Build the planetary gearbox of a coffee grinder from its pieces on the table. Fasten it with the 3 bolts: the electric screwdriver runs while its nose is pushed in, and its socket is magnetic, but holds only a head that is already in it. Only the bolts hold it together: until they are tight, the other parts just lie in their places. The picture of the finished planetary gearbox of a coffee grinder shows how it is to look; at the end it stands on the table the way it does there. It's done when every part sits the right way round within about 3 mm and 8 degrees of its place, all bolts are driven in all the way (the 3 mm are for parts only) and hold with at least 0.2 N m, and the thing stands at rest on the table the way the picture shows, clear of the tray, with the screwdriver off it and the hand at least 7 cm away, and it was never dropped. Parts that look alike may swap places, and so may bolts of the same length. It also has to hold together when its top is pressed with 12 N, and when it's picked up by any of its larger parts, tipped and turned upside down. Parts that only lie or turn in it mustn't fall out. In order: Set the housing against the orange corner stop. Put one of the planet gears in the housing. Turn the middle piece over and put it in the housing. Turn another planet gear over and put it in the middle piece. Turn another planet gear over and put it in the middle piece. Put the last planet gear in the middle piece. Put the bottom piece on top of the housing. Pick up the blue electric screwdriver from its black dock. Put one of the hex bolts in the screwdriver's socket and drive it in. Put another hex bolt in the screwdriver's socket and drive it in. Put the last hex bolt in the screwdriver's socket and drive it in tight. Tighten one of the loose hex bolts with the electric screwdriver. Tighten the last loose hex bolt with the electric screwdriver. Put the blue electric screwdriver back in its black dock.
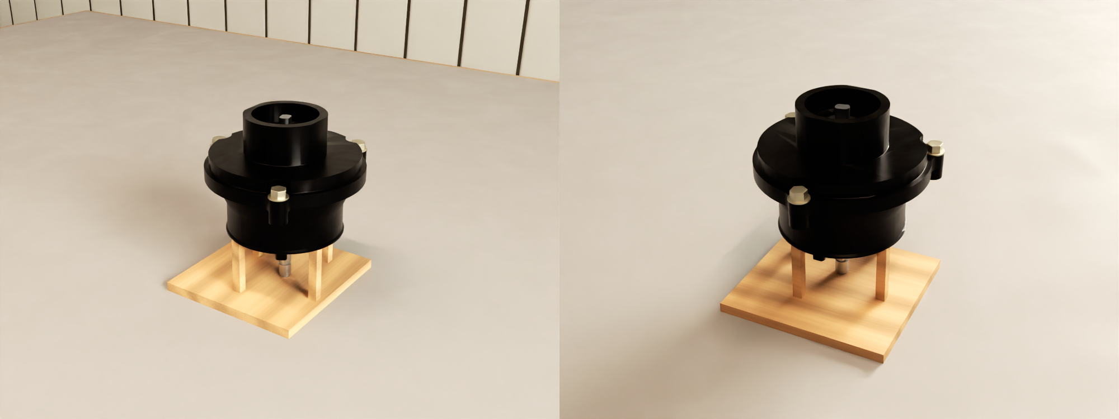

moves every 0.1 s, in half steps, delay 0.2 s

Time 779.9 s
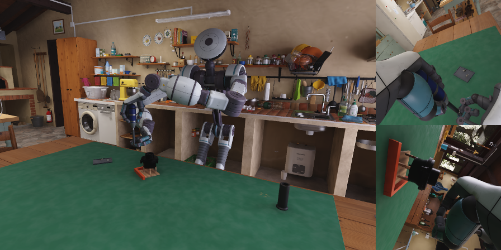C511 R422592545440520423577490437000t526549633i528567635m509556579e390551704 L422555545496600503600504497027t521467653i533420654m509419654e560529541

L500498503500462500500e503494498
L498498501498462501500
L499498498498462501500
L500498497500462500500
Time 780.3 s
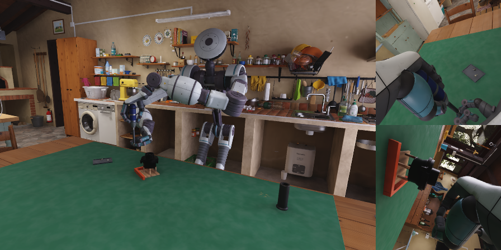C511 R422592545440520423577490437000t526549633i528567635m509556579e390551704 L422555545496600503598503519027t521467653i533420654m509419654e561528541

L503498500499462498500
L502498503499464498500
L501496504499464498500e481494505
L499498506499462498500
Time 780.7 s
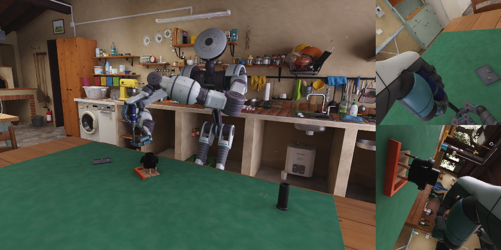C511 R422592545440520423577490437000t525549633i528567635m509556579e390551704 L422555545495600502587503549027t521467653i533420654m509419654e559529542

L497498502499462498500
L496500501499464498500
L499498498499464498500e471494508
L501498502499462498500
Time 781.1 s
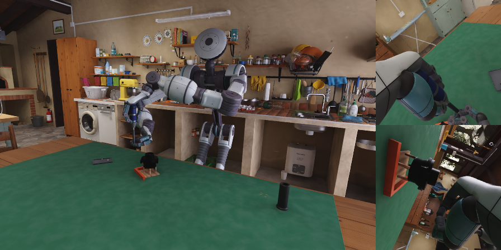C511 R422592545440520423577490437000t525549633i528567635m509556579e390550704 L422555546495600500570503571027t521467653i533420654m509419654e554529543

L502498503499470498500
L501498502499484498500
hold
L500498500t504472491
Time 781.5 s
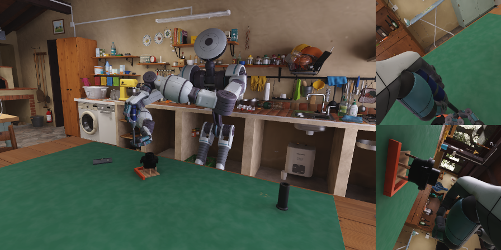C511 R422592545440520423577490437000t525549633i528567635m509556579e390551704 L422555545495600499551503586027t521467653i533420654m509419654e548528545

hold
hold
hold
hold
